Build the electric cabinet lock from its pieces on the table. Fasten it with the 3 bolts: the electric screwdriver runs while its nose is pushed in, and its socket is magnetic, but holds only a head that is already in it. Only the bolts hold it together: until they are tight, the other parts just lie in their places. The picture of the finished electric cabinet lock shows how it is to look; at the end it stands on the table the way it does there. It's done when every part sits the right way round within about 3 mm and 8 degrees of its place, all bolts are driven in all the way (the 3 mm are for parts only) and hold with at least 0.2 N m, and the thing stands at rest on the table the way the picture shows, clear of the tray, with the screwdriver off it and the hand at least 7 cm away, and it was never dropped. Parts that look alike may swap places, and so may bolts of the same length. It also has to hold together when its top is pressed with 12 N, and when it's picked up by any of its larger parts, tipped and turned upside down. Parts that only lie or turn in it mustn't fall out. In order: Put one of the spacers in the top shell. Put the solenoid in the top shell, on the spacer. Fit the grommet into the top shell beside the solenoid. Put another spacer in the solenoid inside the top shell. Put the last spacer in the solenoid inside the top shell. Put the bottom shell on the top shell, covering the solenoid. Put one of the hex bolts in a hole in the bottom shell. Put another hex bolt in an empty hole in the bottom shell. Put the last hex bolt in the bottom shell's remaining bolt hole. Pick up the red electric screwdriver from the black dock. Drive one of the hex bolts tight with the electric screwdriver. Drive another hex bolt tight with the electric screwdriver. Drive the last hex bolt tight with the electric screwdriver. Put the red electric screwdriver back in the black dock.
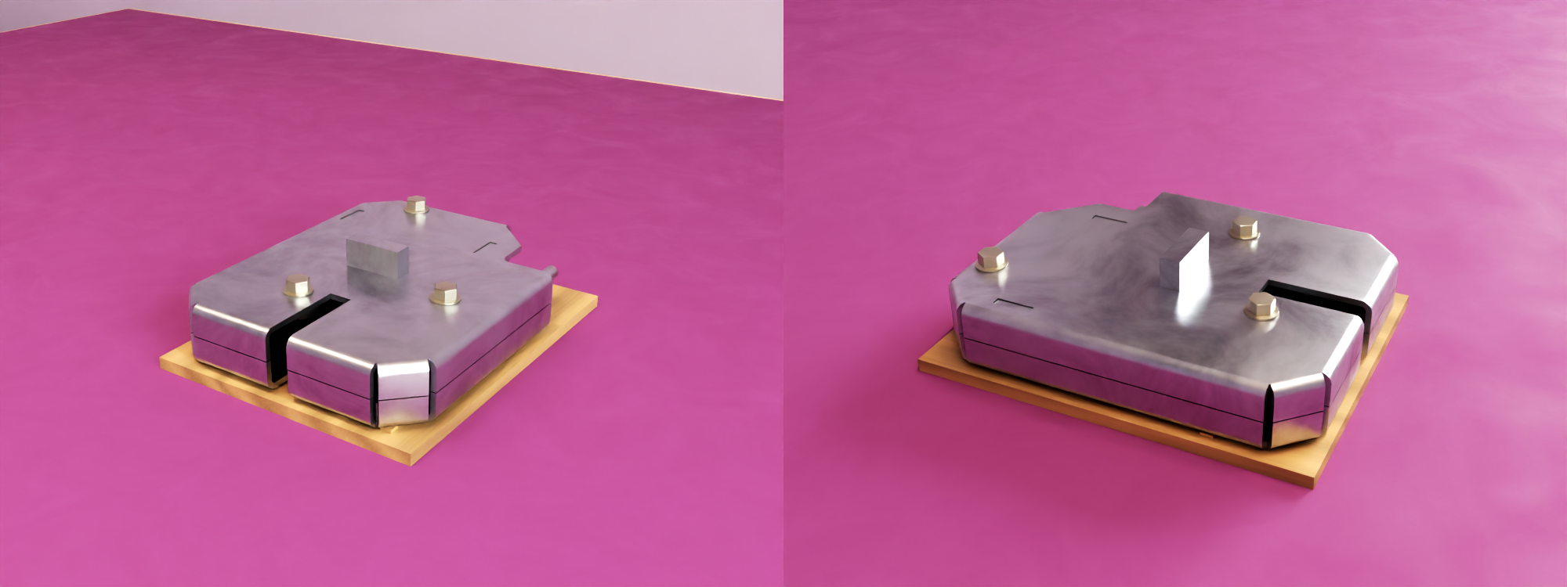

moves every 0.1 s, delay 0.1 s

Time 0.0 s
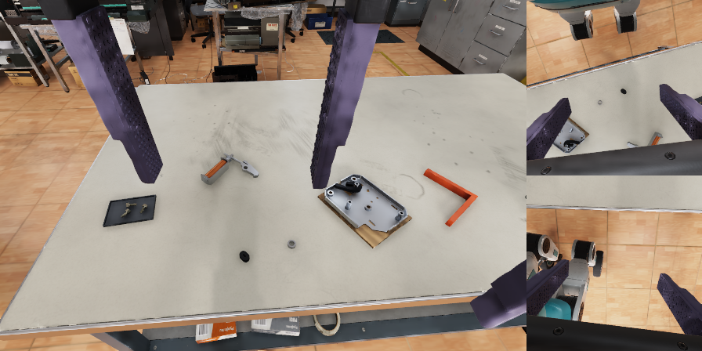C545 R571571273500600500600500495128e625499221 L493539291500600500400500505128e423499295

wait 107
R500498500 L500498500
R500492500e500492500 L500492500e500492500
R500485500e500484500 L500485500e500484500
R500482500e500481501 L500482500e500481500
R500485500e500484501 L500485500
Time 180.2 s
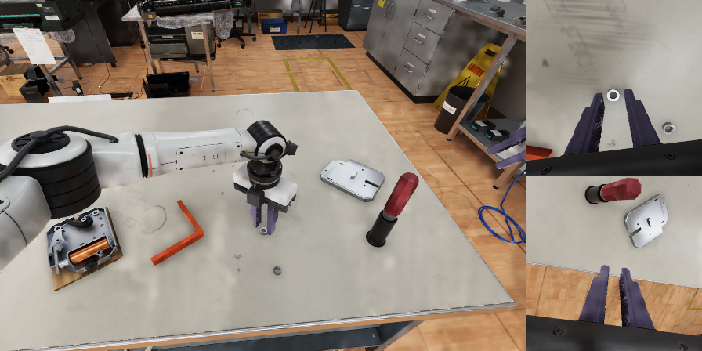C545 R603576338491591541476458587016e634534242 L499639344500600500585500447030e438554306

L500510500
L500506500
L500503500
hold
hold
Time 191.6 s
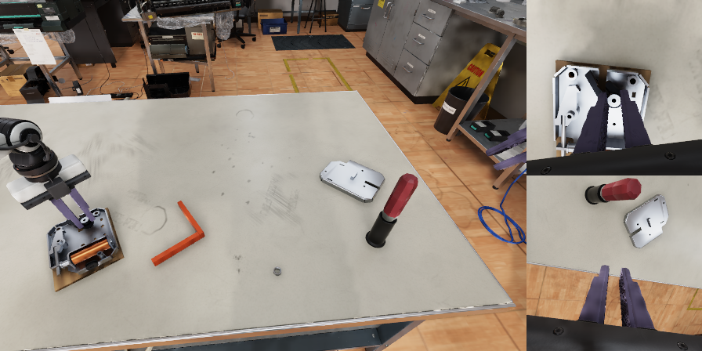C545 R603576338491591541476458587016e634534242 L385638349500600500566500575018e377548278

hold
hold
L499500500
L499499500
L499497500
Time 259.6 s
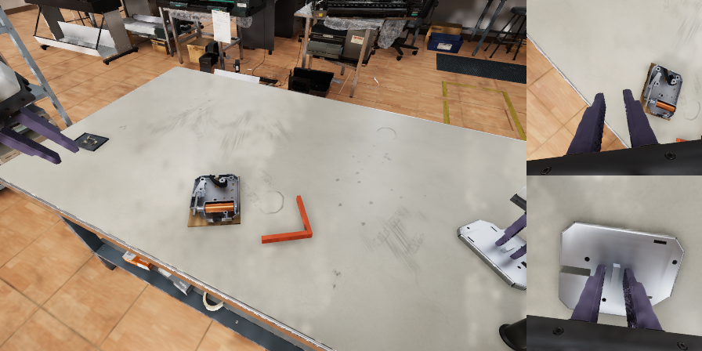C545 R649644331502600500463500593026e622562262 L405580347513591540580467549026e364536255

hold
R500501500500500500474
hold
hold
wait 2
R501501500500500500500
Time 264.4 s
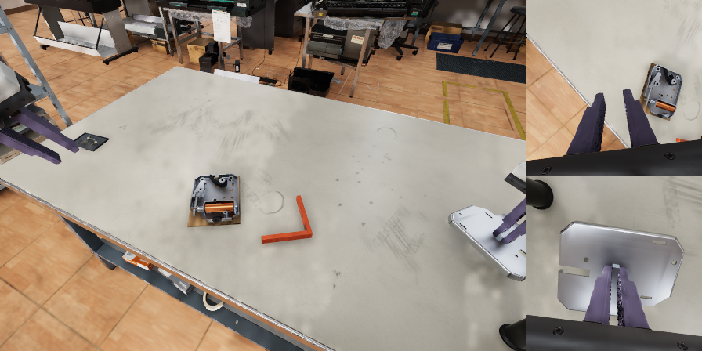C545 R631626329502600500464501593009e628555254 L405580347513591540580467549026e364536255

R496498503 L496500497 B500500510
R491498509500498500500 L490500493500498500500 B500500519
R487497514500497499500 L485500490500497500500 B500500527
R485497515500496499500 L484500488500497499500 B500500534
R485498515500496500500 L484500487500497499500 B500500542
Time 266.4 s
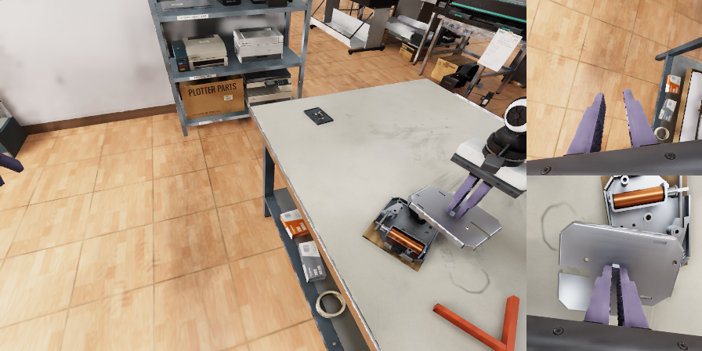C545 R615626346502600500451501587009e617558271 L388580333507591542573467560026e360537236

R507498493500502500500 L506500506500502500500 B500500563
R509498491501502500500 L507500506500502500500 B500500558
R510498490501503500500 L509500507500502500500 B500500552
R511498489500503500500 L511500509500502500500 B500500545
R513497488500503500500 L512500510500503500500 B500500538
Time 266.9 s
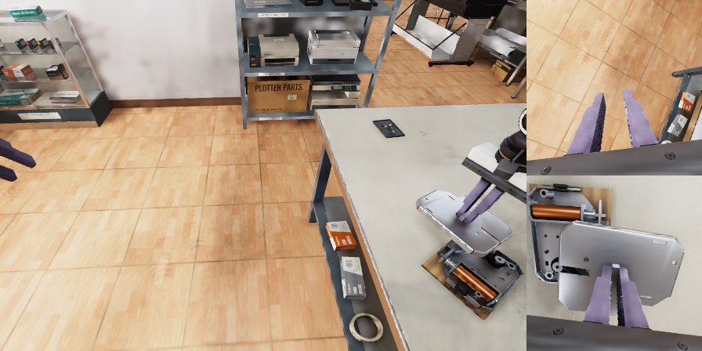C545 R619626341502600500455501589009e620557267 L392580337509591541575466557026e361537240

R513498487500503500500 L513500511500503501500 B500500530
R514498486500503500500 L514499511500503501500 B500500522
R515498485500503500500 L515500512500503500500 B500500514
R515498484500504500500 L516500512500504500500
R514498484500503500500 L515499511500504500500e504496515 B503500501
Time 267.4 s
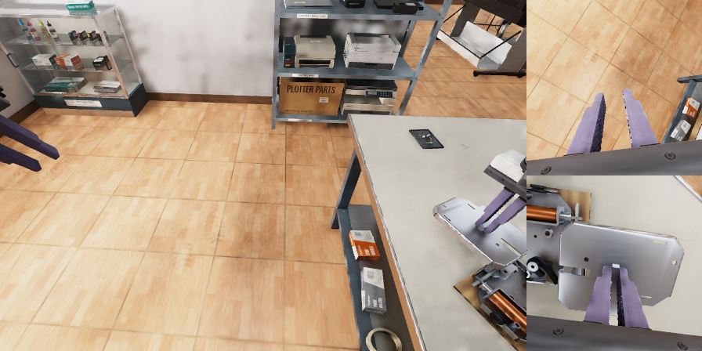C545 R626626334502600500460501592009e625556259 L399580343511591540578467553026e363537249

R511498487500502500500 L512499509 B509500500
R506498493499502500500 L507501506500501500500 B517500500
R502499497 L503503504500501500500 B525500500
L501501502 B532500500
B537500500
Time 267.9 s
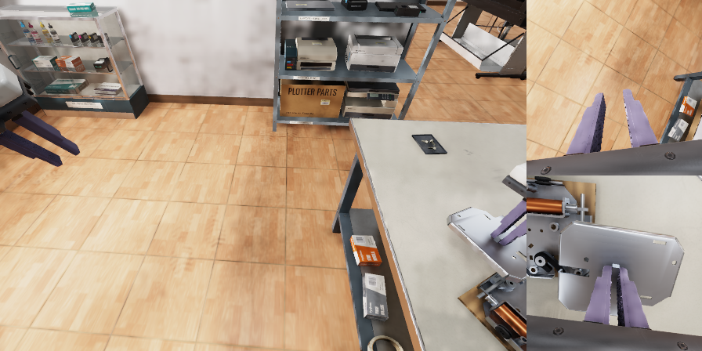C545 R631627329502600500464501593009e628555256 L405581347513591540581467549026e364537257

B543500500
B549500500
R500498501 B554500500
B558500500
B561500500
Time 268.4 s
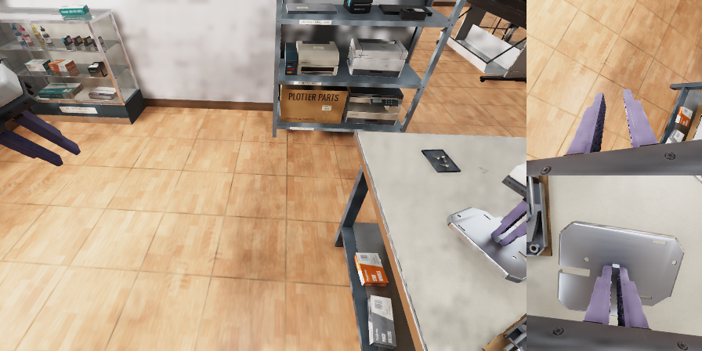C545 R631627329502600499464501593009e628555257 L405581347513591540581467549026e364537258

B565500500
B567500500
B569500500
B570500500
B570500500
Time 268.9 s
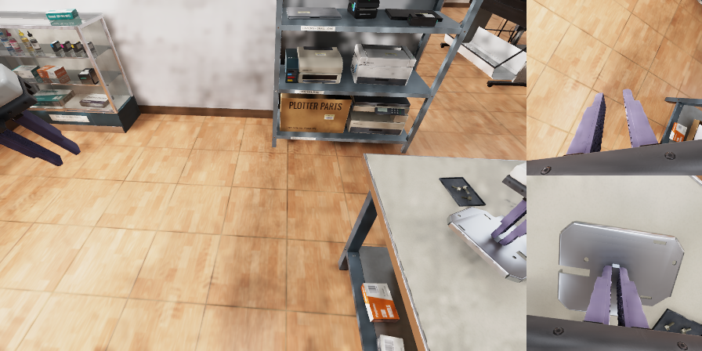C545 R631627329502600499464501593009e628555258 L405581347513591540581467549026e364537259

B569500500
B567500500
B565500500
B563500500
B560500500
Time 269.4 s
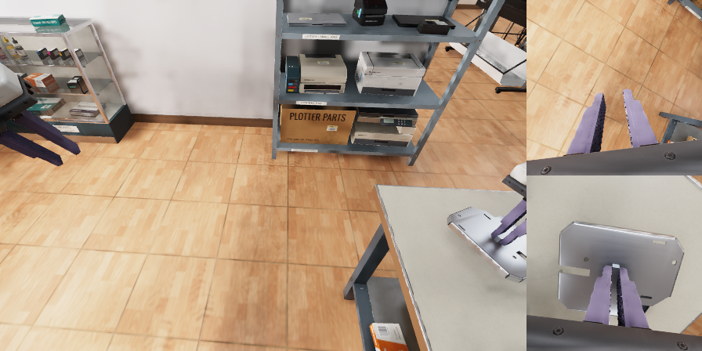C545 R631627328502600499464501593009e628555254 L405581347513591540581467549026e364537255

B555500500
R500498499501500500500 B550500500
R500497499 B545500500
B539500500
B532500500
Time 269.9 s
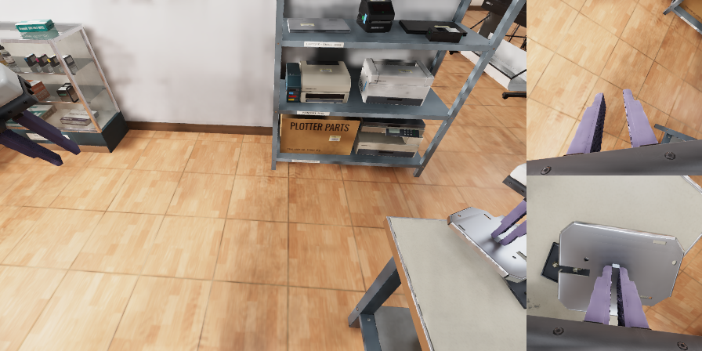C545 R631627328502600500464501593009e628555253 L405581347513591540581467549026e364537255

B526500500
B519500500
B512500500
B505500500
R500497498 L500499499 B501500497
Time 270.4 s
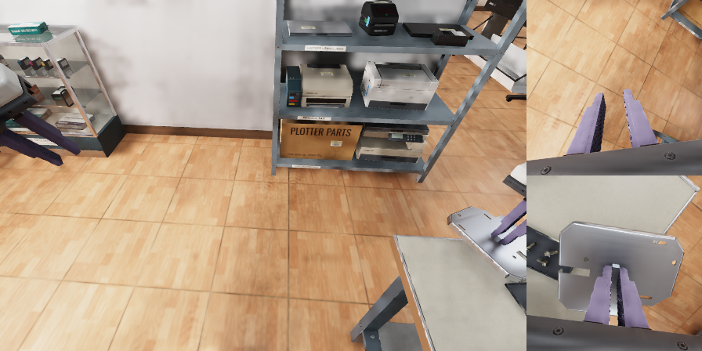C545 R631627328502600500464501593009e628555253 L405581347513591540581467549026e364537254

R502497496500501500500 L502499501 B500500492
R506498492500502500500 L507500505500502500500 B500500486
R509499490500502500500 L511500507500503500500 B500500479
R511498487500502500500 L512500507500502500500 B500500473
R510497487500503500500 L512500508500502500500 B500500468
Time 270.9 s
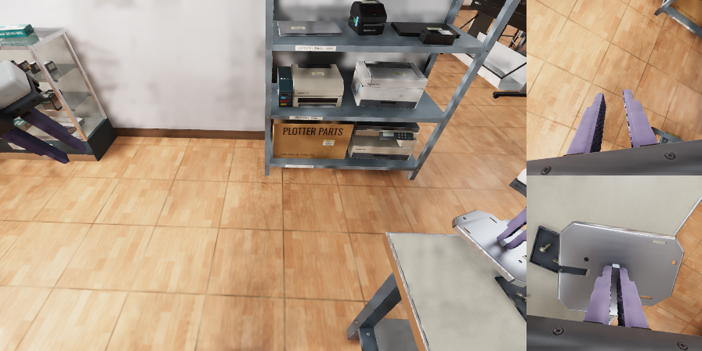C545 R634627325502600500466501594009e629555251 L408581349514591539582467547026e365537257

R510498487500503500500 L512500508500503500500 B501500462
R509498488500502500500 L512500508501503500500e504496509 B501500456
R509498488500502500500e505497489 L512500507501502500500 B500500451
R509498487499503500500 L511500506500502500500e505498509 B500500447
R508498488 L511499506500502500500 B500500442
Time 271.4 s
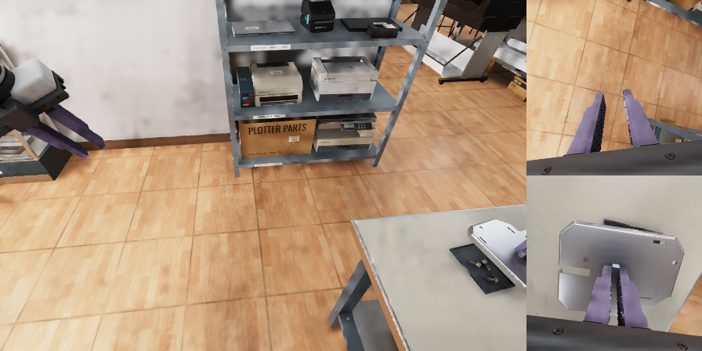C545 R640627318502600500471501596009e633551240 L415581354516591539584467543026e370536268

R508497490500502500500 L510498507501502500500 B500500437
R507499488500502500500 L510501505500502500500 B500500433
R506497490500502500500 L509499504500502500500 B500500430
R505498492500502500500 L508500504500502500500 B500500427
R505498492 L507500504 B500500424
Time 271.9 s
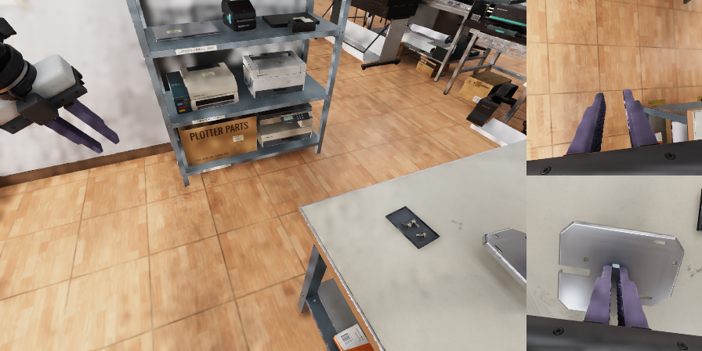C545 R644627312502600499475501597009e634549234 L421582357517591538586467540026e373537273

R504497493500501499500 L506500503501501500500 B500500422
R503497494 L505499502501501500500 B500500420
R503498495500501500500 L504500502500501500500 B500500419
R503498495 L504500502500501500500 B500500418
L503500501 B500500417
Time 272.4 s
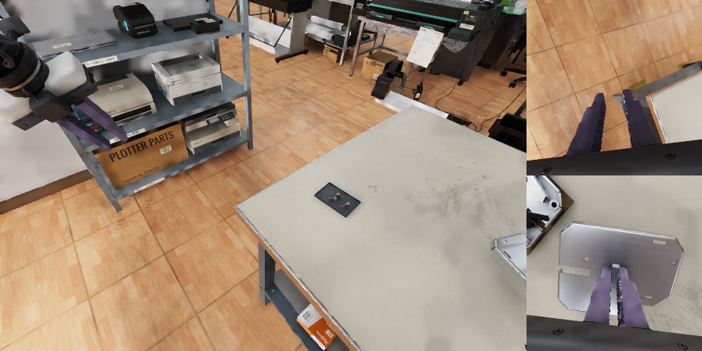C545 R646627309502600500477501597009e635547231 L424582359518591537587467538026e374537276

R501498498 B500500417
B500500418
B500500419
R498497501 L498499499 B500500421
R498497502 L497499498 B500500423
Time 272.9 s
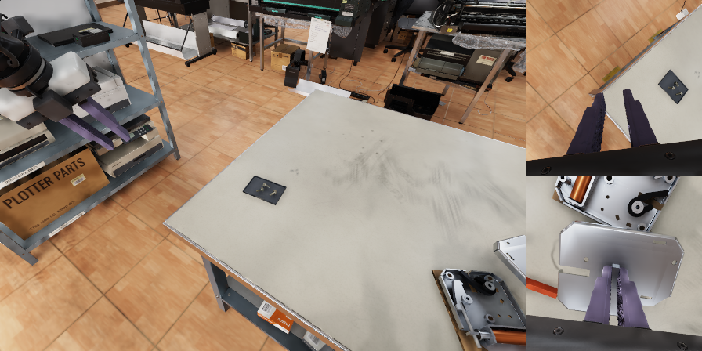C545 R646628308502600500477501597009e635547235 L425582359518591537587467537026e373537272

R497497504 L496500498501499500500 B500500425
R497498504 L495500498 B500500427
R497498505500499500500 L494500497500499500500 B500500430
R496497506500498500500 L494500496 B500500434
R494497508 L493500495500498500500 B500500438
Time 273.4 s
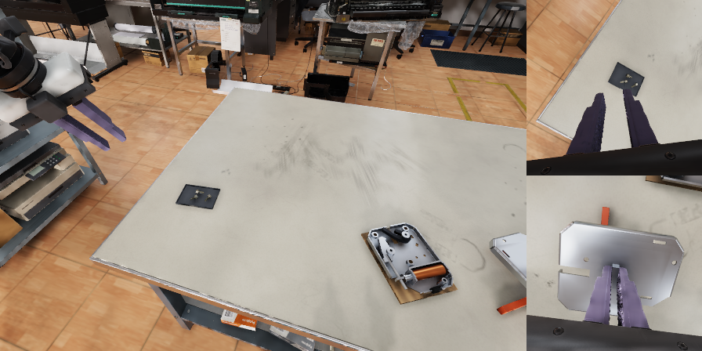C545 R645627310502600500476501597009e634548237 L422582358518591538586467538026e371537270

R493498509500498499500 L491500495 B500500443
R493498509 L490500495500498500500 B500500447
R492497510500498500500 L489500494500498499500 B500500452
R493497510500498500500 L489500494500498500500 B500500457
R491498511500498500500 L489500493500498500500 B500500463
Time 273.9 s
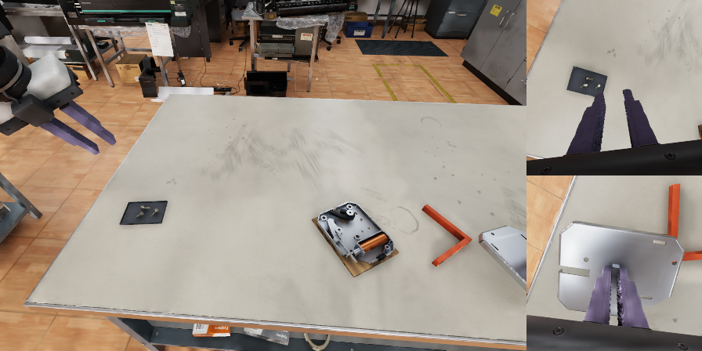C545 R642627315502600500473501596009e633551241 L418582355517591538585467541026e369537266

R491498512500498500500 L488500493500498500500 B500500469
R490498513500497500500 L487500493500497500500 B500500474
R490498512500497500500 L487500492500497500500 B500500480
R490498512500497500500 L487500492500498500500 B500500487
R489497513500497500500 L487500492500498500500 B500500493
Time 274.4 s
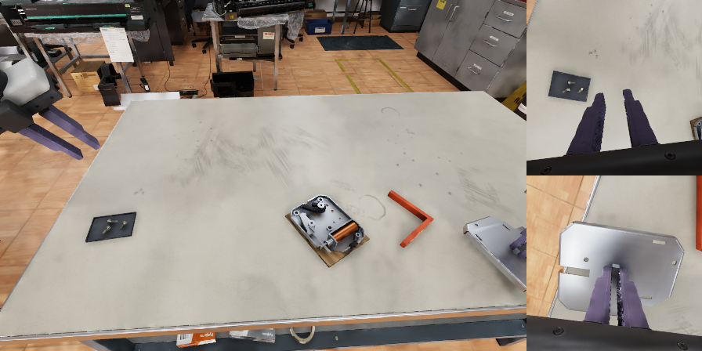C545 R636628323502600500468501595009e630554248 L411582351514591539583467546026e366537260

R489497513500498499500 L487500491500497500500
R491498510500498499500 L489500492500497499500
R494498507500498500500 L492500495
R497498504 L495500497
R497498502
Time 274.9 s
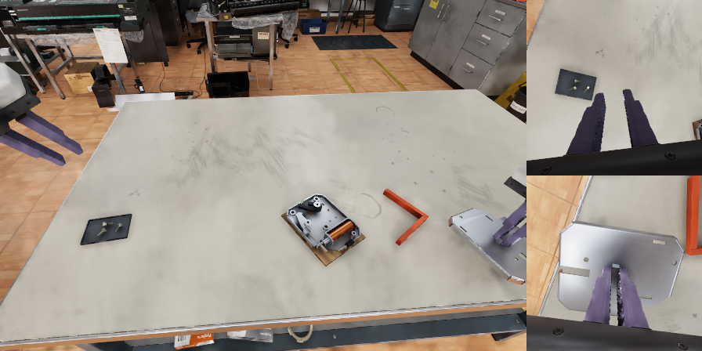C545 R632627328502600500464501593009e628556253 L405582348513591540581467549026e364537255

L499500499
hold
hold
hold
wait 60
R498497500500501500500 L502500500500500499518
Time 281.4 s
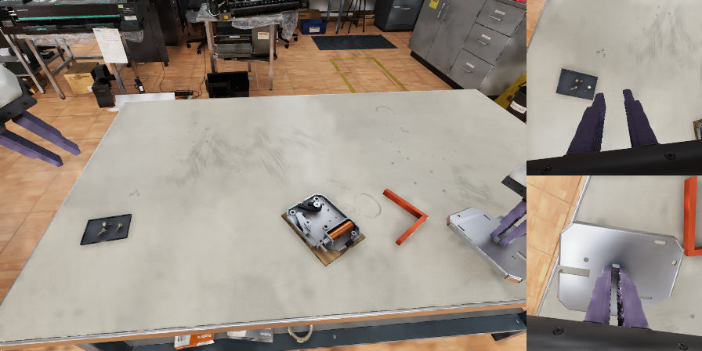C545 R631627329502600500464501593009e628556254 L405582347513591540581467549026e364537254

R497497501500503500500 L507501500499499498500
R494497502500505500500 L514503501498497497537
R490497503500508500500 L523504502496495495500
R487497504500512500500 L532505502495493492540
R484496504501515500500 L540506503494492490536
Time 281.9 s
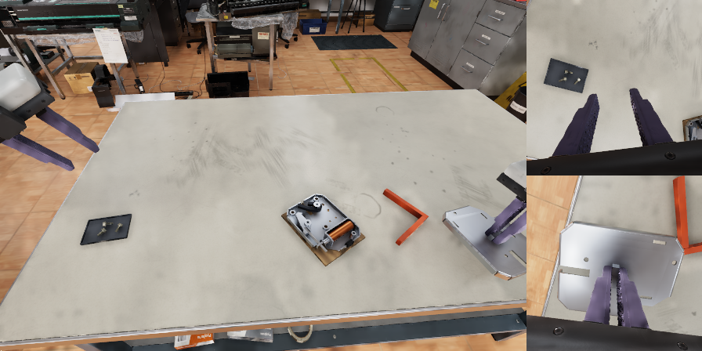C545 R627627330502600499477501597009e627557255 L415583348518592536574463557066e366538260

R481496504501516500500 L546508503492491489534
R479496505500517500500 L549509504491490488500
R479496506500518501500 L550510505491490489517
R479496506500518501500 L550510504491490489500e517502526
R480496505500518500500 L550511503491491489510
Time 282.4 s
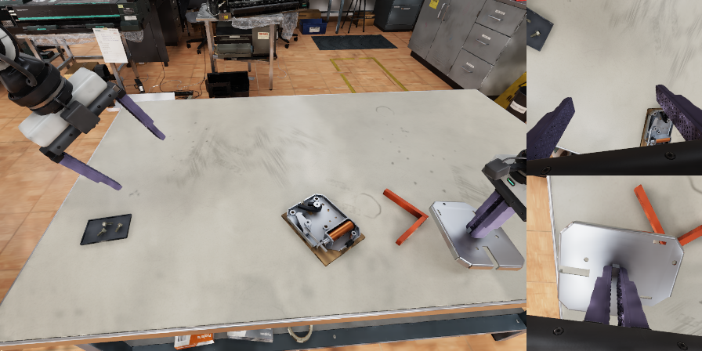C545 R617626333501600500508500600009e625558258 L440588350531592526555461574117e373540272

R480496505500518500500 L549513504491491490500
R479497506500518500500 L549514504490490490500
R479496506500518500500 L549513504490490490500
R479496505500518501500 L549515503489491491500
R480496505501518501500 L548515503489492491500
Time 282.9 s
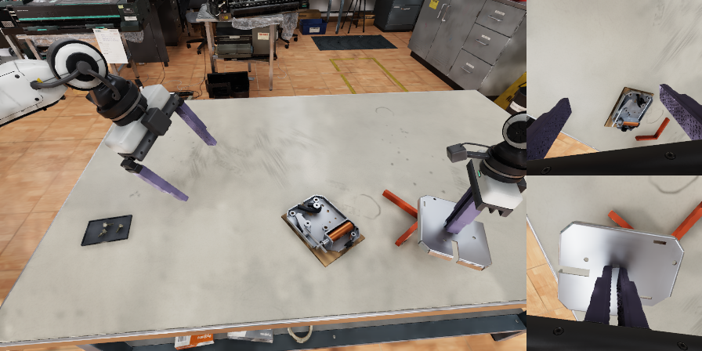C545 R606626336501600499542500591009e622561263 L468596352544589515533469589128e385545286

R480497505500518500500 L547515504489491492500
R479498505500518500500 L547516504489491492500e529510519
R479497506500518500500e493505510 L546517503489492492500
R479497505500518501500 L544515503489492493500
R480496505500518501500 L540513502490493494500
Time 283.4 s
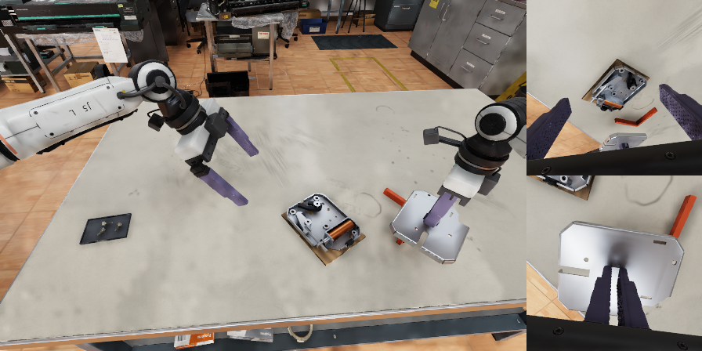C545 R593624339500600499574500567009e617563269 L496605355556583502512490599128e406551299

R480498504500518500500 L533513502492494495500
R480498506500518500500 L525510502494495496500
R478498506500518500500 L516506501496497498500
R479498506500518500500 L508503500498499499500
R480498506500518500500 L503501500
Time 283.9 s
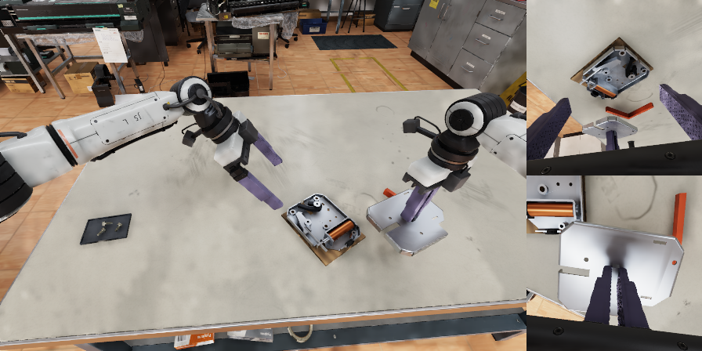C545 R583624342501600499591500541009e612565273 L509609355561579497505500600128e415555302

R480499506500518501500 L500500500
R479499505501518501500
R479499505500518500500
R479499505500518500500
R480500505500518500500
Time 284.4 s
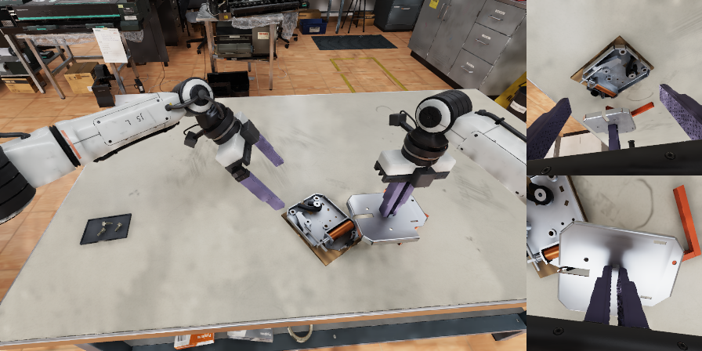C545 R571624345500600499600500506009e605568279 L509610355561579497505500600128e416555303

R480500505500518500500
R479500506500518501500
R479500506500518501500
R479500505500518500500
R480500505500518500500e486500508
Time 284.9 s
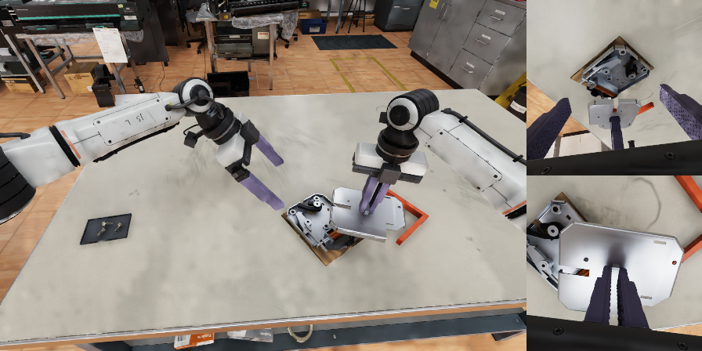C545 R560626349499600499595501470009e597570283 L509610355561579497505500600128e416555302

R480500505500518500500
R480500506500518500500
R479500506500518501500
R479500506500518501500
R481501505500517500500
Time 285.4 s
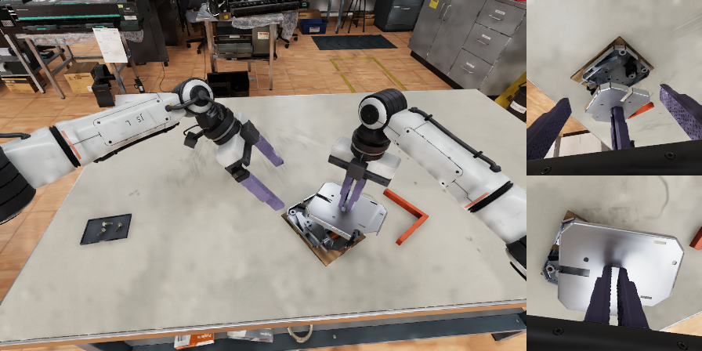C545 R549627352498600498579500438009e588572288 L509610355561579497505500600128e416555302

R482502505500516500500
R483504504501515500500
R486507503501512500500
R490508502500508500500
R494509501499505501500
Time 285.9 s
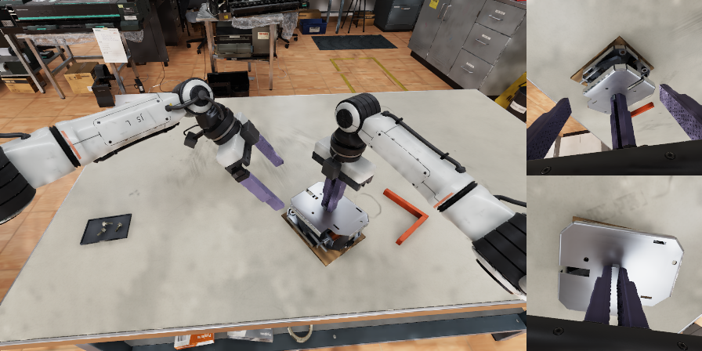C545 R540631354499600499559500419009e579573290 L509610355561579497505500600128e416555303

R497508501
R499505500501501500500
R500502500
hold
hold
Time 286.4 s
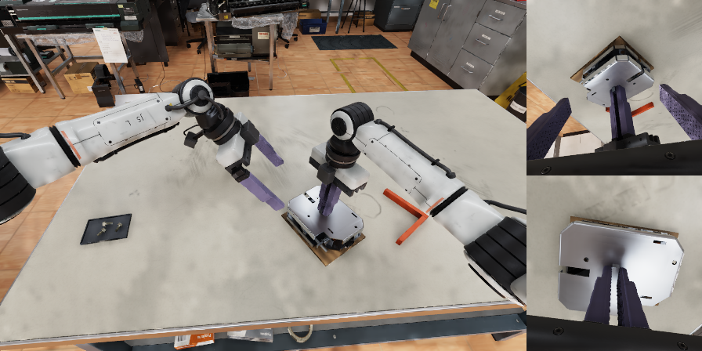C545 R539635355498600499555500417009e577575290 L509610355561579497505500600128e416555302

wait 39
R500498499
R500500499
R500501499
R500502500500500499500
R500503500
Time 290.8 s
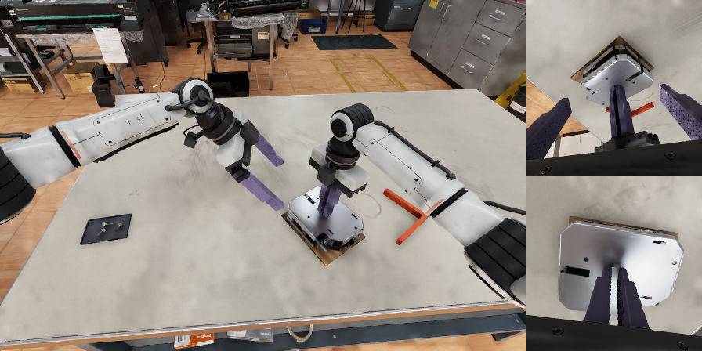C545 R539636354498600499555500417009e577575290 L509610355561579497505500600128e416555302

R499502500499500499500
R499502500
R500501501
R501501501
R500501500
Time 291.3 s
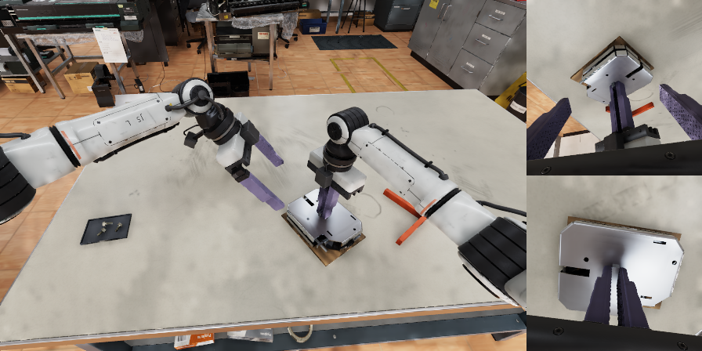C545 R539638355500600498555499417009e575576290 L509610355561579497505500600128e416555302

R500500499
R500499499
R501499499
R501499499501500501500
hold
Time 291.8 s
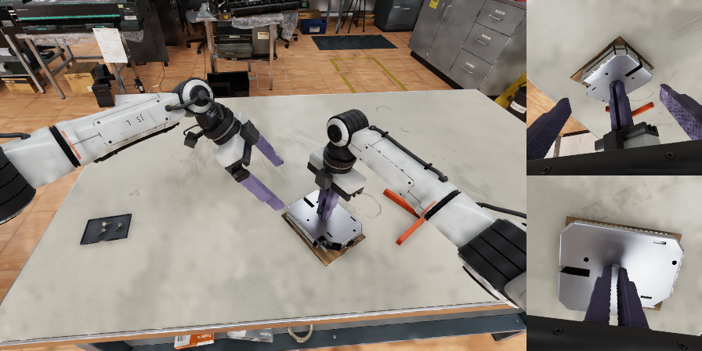C545 R539639354499600499555500417009e576576289 L509610355561579497505500600128e416555302

R501499499
R500499499
R499500499
R498499500501499501500
R499498500
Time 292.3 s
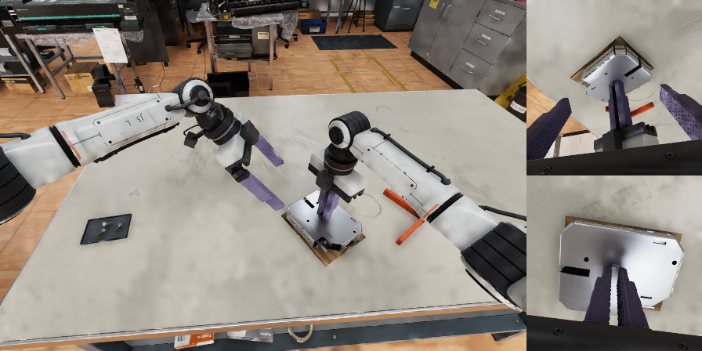C545 R539640354499600499556500417009e576577289 L509610355561579497505500600128e416555302

R500498500500501500500
hold
R501498500
R501498501
hold
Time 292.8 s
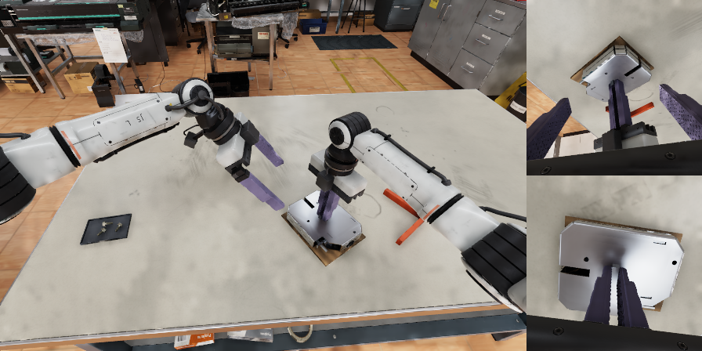C545 R539640354498600499555500417009e577577289 L509610355561579497505500600128e416555302

hold
R500498500501499500500
hold
R500499499500500500500
R499499499
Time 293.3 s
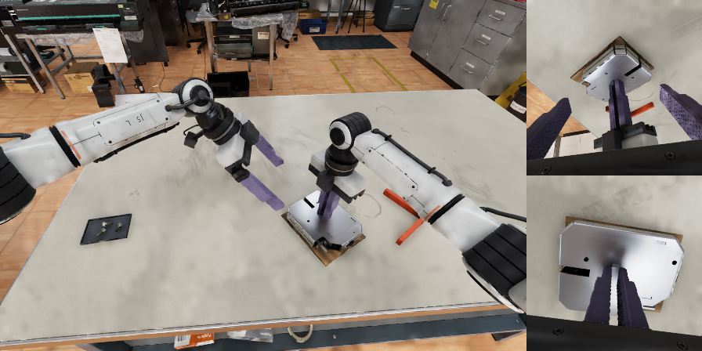C545 R539640354498600500556501417009e577577289 L509610355561579497505500600128e416555303

R498499499500501500500
R499498500
hold
R500498500
R500498500500500500500
R500499500
